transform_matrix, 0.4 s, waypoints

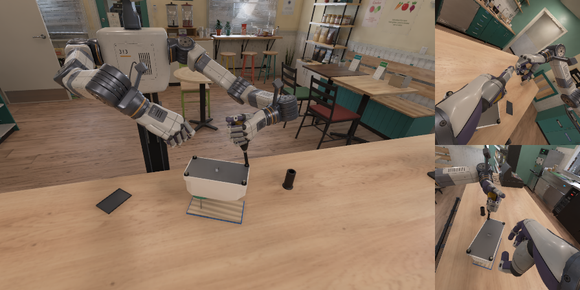R 653 121 361, -36 21 -91, 50 87 0, 17, tips 17 24 107, 17 70 108, 7 43 74, -10 40 66, -22 39 59. L 599 272 364, -51 -84 -18, -86 47 20, 0, tips 68 -94 80, 22 -50 79, 5 -48 79, -12 -47 79, -30 -53 80. Base. Camera 1192 96 687, -81 22 -55, 25 97 2
right matrix: -0.788 0.500 -0.358 0.653 0.455 0.866 0.207 0.121 0.414 0.001 -0.910 0.361; gripper: 0.017; thumb: 0.017 0.024 0.107; index: 0.017 0.070 0.108; middle: 0.007 0.043 0.074; ring: -0.010 0.040 0.066; little: -0.022 0.039 0.059
left matrix: 0.080 -0.859 -0.505 0.599 -0.254 0.473 -0.844 0.272 0.964 0.196 -0.181 0.364; gripper: 0.000; thumb: 0.068 -0.094 0.080; index: 0.022 -0.050 0.079; middle: 0.005 -0.048 0.079; ring: -0.012 -0.047 0.079; little: -0.030 -0.053 0.080
base: 0.000 0.000 0.000

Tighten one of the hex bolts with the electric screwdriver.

right matrix: -0.788 0.500 -0.358 0.653 0.455 0.866 0.208 0.122 0.414 0.001 -0.910 0.362; little: -0.021 0.039 0.060
left matrix: 0.051 -0.863 -0.503 0.593 -0.136 0.492 -0.860 0.295 0.989 0.112 -0.093 0.372; thumb: 0.064 -0.095 0.080; index: 0.022 -0.050 0.076; middle: 0.005 -0.048 0.077; ring: -0.012 -0.047 0.077; little: -0.030 -0.052 0.079
